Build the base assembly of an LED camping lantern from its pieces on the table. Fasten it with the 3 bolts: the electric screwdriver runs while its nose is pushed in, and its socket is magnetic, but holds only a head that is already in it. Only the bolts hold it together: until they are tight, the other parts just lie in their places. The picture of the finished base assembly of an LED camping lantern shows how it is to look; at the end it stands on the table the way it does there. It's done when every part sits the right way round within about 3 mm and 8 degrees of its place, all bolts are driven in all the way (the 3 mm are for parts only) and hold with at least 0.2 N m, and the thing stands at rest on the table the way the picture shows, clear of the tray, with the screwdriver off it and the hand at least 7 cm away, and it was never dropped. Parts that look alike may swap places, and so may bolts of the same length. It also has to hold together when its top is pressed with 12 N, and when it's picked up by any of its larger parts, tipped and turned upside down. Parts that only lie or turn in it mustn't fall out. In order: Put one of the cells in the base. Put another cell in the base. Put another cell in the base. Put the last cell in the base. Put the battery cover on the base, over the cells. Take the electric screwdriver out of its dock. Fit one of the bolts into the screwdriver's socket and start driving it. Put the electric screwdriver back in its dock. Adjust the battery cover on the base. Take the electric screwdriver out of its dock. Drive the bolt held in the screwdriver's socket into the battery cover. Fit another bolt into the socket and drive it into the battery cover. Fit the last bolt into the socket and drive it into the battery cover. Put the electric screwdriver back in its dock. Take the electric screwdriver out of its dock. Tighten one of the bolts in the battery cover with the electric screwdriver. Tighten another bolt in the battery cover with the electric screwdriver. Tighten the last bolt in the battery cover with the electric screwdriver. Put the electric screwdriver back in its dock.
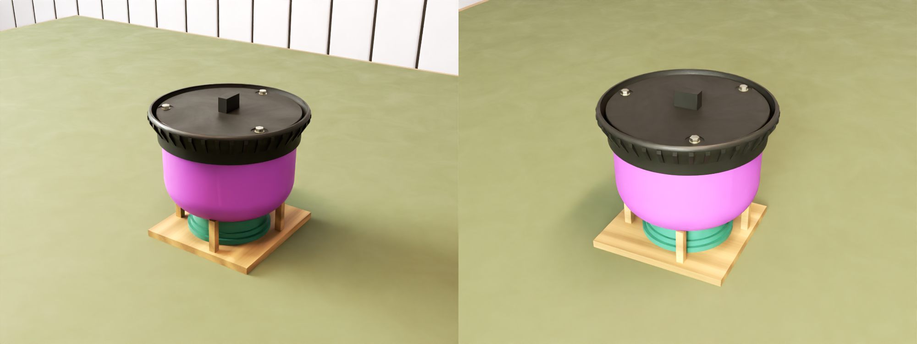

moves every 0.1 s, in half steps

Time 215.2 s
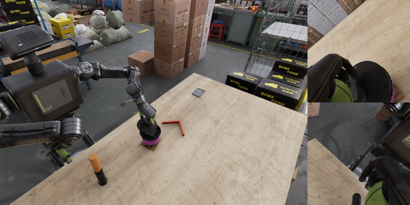C539 R407650345497599488412503548014t517527606i517567608m507544574r491541566l479539559e361594327 L489680419500600500419500559005t518468606i518440608m507456567r490459560l479460554e461648509

L499502496500464500500
L499502498502464499500e510514469
L499504498502464499500
L501504497500464500500
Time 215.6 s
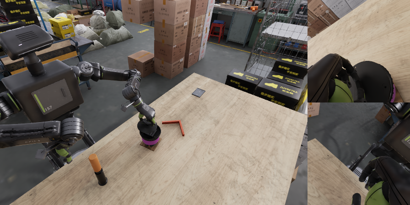C539 R407650345497599488412503548014t517527606i517567608m507544574r491541566l479539559e361594327 L489681419499600500406500535005t518468606i518440608m507456567r490459560l479460554e463651502

L500504496500464500500
L499504498502464499500
L499504498502464499500
L500504500500462500500
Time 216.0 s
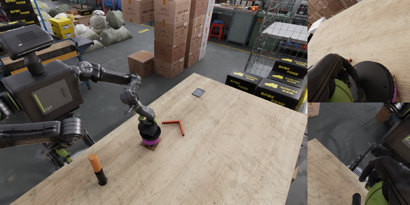C539 R407651345497599488412503548014t517527606i517567608m507544574r491541566l479539559e361594327 L490683418499600500400499508005t518468606i518440608m507456567r490459560l479460554e464655494

L500504500500462500500
L500506500502464499500
L500506496502464499500e513488467
L500504496500464500500e527450475
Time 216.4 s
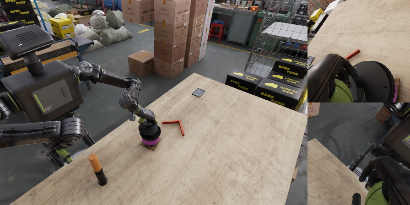C539 R407651345497599488412503548014t517527606i517567608m507544574r491541566l479539559e361594327 L490685418499600500402499480005t518468606i518440608m507456567r490459560l479460554e465657487

L501502497500464500500e533430479
L499504498500464500500e529430476
L497504499500462500500e521438471
L497504499500462500500e516448468
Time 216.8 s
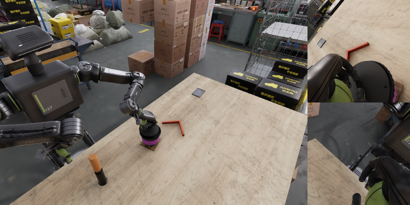C539 R407650345497599488412503548014t517527606i517567608m507544574r491541566l479539559e361594327 L491686417500600500411499454005t518468606i518440608m507456567r490459560l479460554e471643482

L499504498500464500500e511456468
L500506500500464500500e510464469
L502504499500464500500e507468467
L500504500500464500500e504476466
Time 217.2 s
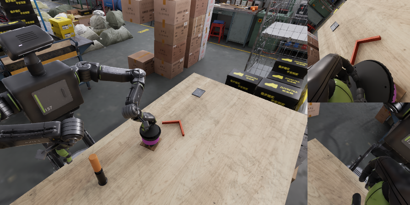C539 R407651344497599488412503548014t517527606i517567608m507544574r491541566l479539559e361594327 L491688417500600500428500431005t518468606i518440608m507456567r490459560l479460554e473634475

L501500497500464500500e503478467
L499504498500466500500e501484470
L499504498500470500500i501505498e501488474
L498500501500478500500
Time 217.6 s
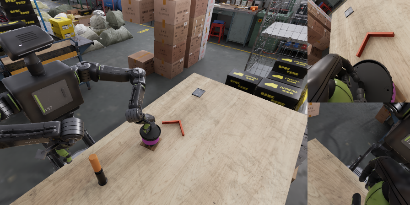C539 R407651344497599488412503548014t517527606i517567608m507544574r491541566l479539559e361594327 L492689417500600500448500415005t518468607i518440608m507456567r490459560l479460554e473630470

hold
hold
L498498501
hold
hold
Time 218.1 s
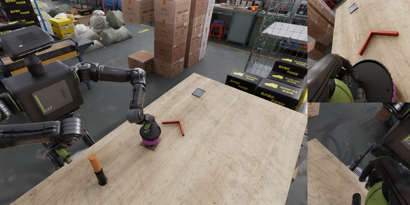C539 R407650344497599488412503548014t517527606i517567608m507544574r491541566l479539559e361594327 L492689417500600500451499413005t518469607i518441608m507456567r490459560l479460554e473630469

hold
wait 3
L499498503e499492498
L500498511500498500500
L500498513
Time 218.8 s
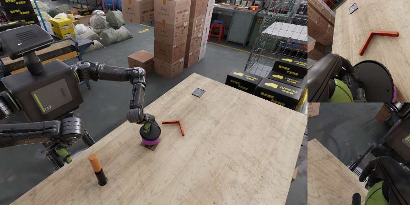C539 R408650344497599488412503548014t517527606i517567608m507544574r491541566l479539559e361593327 L492689417500600499452499412005t518469607i518441608m507456567r490459560l479460554e473629470

L496500508
hold
hold
hold
hold
